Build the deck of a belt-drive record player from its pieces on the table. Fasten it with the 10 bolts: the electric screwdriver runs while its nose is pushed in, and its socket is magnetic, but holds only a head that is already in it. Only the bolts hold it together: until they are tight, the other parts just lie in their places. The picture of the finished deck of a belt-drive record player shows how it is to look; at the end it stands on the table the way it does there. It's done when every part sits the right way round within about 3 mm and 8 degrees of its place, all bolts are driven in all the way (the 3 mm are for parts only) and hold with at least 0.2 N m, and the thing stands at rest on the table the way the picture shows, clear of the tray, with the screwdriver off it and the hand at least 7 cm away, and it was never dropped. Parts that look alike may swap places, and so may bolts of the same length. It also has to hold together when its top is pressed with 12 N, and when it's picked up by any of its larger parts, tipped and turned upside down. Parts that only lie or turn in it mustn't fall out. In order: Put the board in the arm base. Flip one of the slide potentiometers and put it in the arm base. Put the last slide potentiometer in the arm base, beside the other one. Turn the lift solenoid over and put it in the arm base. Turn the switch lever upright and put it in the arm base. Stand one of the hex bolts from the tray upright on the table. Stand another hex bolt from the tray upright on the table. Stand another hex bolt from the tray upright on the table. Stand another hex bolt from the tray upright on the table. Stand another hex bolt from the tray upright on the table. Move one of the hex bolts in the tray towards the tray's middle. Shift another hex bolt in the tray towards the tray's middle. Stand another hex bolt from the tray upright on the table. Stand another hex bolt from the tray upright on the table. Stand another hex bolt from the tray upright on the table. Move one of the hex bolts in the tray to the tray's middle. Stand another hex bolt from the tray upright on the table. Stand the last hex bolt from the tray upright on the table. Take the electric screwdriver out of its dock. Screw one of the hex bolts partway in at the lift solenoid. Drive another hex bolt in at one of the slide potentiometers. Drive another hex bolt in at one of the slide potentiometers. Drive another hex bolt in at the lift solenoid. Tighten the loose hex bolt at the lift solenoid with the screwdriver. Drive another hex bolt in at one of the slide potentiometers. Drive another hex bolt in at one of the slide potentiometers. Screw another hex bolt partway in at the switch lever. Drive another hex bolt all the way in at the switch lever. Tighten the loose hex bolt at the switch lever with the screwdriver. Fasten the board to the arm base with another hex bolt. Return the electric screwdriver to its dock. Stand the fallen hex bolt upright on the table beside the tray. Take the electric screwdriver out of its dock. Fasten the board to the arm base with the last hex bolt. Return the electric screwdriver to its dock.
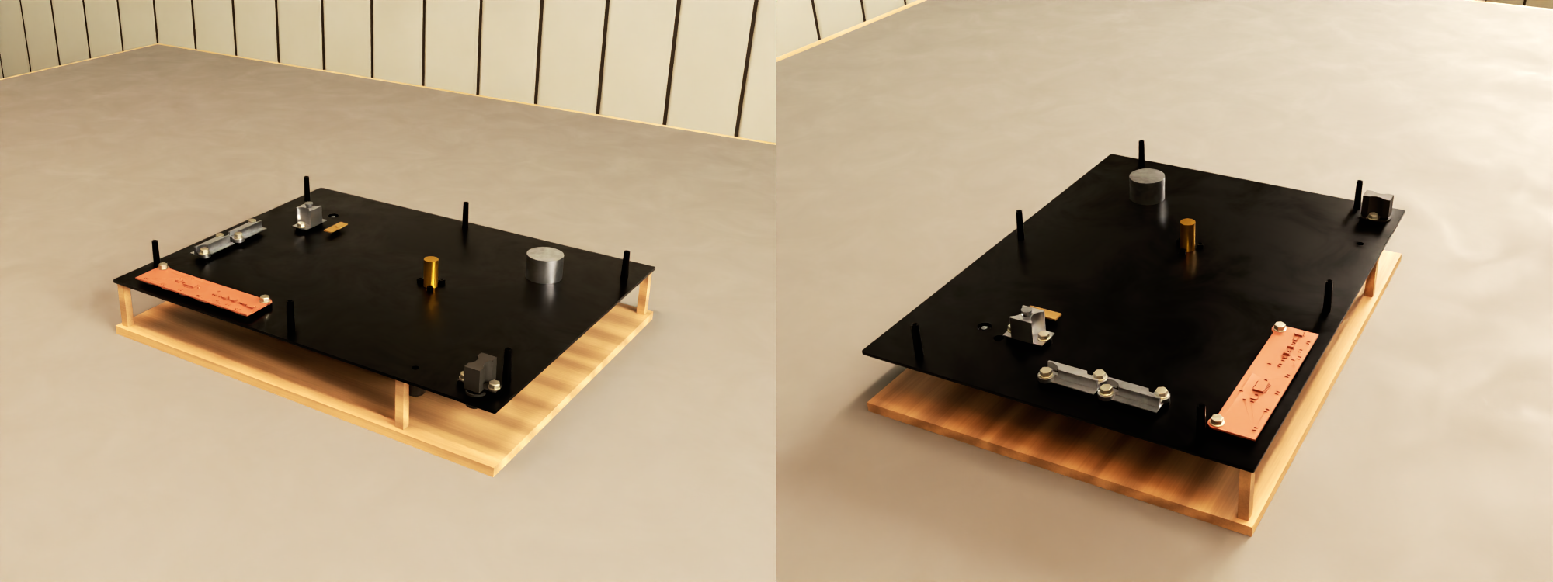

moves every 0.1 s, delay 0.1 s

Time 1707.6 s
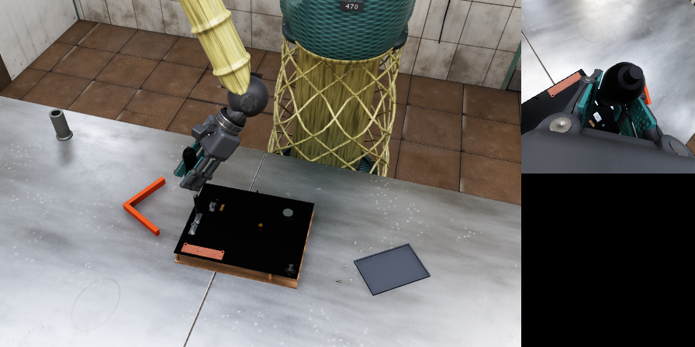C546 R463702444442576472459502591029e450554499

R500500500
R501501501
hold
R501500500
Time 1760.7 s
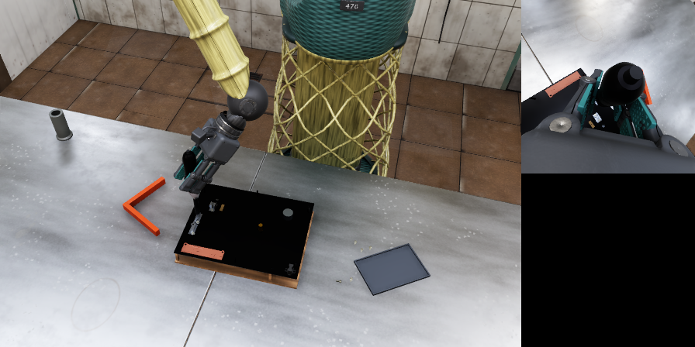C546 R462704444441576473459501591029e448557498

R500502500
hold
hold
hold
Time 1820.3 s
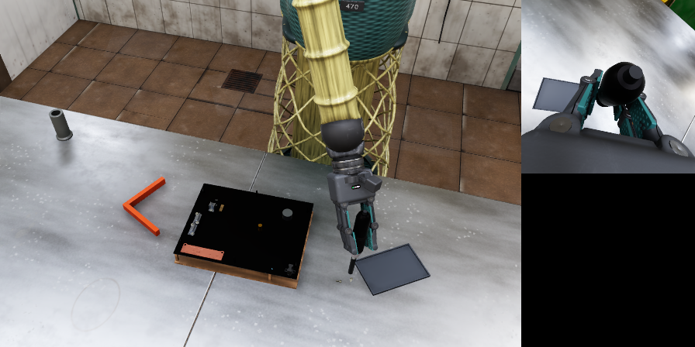C546 R553706401517576438403501476029e512553480

hold
hold
hold
hold
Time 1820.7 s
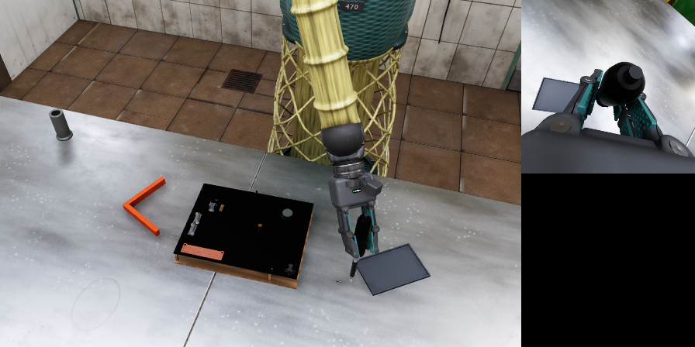C546 R554708401518576438403502475029e512556479

hold
R500499500
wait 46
R500500501
R500502501e498502498
R500504502
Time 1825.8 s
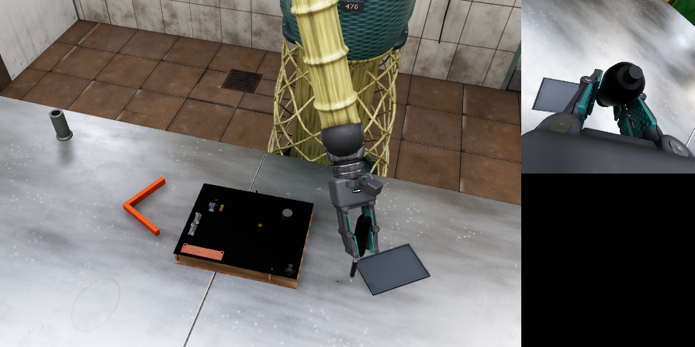C546 R554708401518576438403502476029e511556479

R500504501
R501504501
R501503501
R500502501
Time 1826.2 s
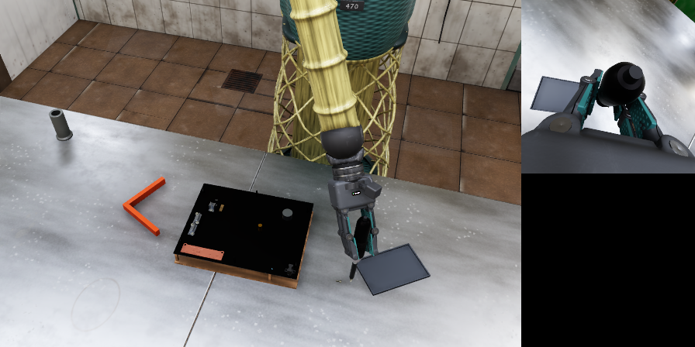C546 R554710401518576438403502476029e511557478

R500501500
R500500500
hold
hold
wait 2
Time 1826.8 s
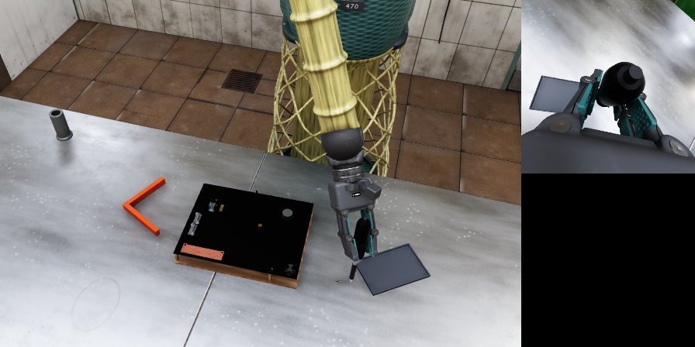C546 R554711401518576438403502476029e511558477

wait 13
R500500501
hold
R500500500
hold
hold
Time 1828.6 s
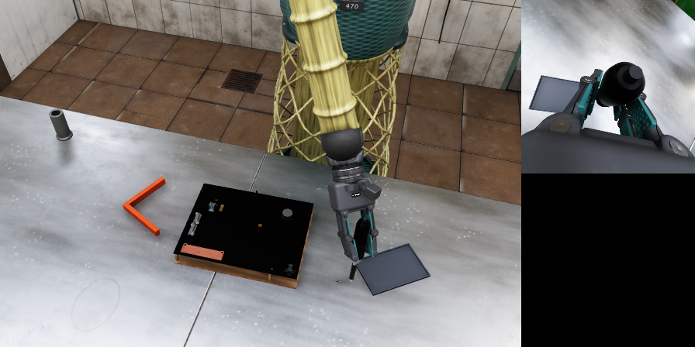C546 R554711401518576438403502476029e511559477

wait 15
R501501501
hold
hold
hold
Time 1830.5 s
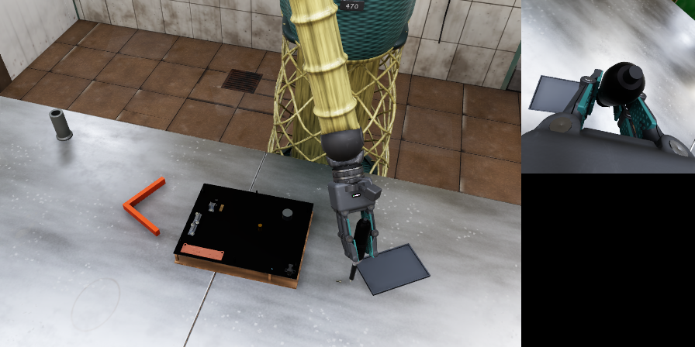C546 R554712401517576437403502476029e511559477

hold
hold
hold
hold
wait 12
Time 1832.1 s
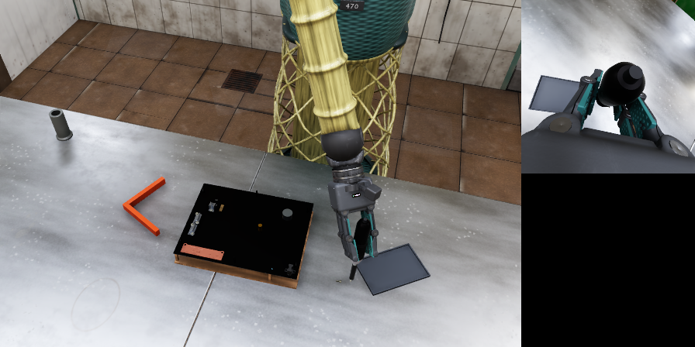C546 R554712401517576437403502476029e511559477

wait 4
R500498500
R500496500
R500493500
R500491501
R500492501500498500500
